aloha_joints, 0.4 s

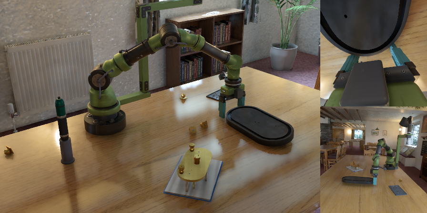R joints -49 54 24 72 -41 68 60, 245 478 18, 0 1 -100, -5 -100 -1, 94. Camera 1268 -612 718, -74 52 -42, 58 81 -2
[-0.857, 0.949, 0.411, 1.251, -0.714, 1.194, 1.044, 1.00]

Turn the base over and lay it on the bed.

[-0.722, 0.860, 0.480, 1.462, -0.740, 1.087, 0.801, 1.00]
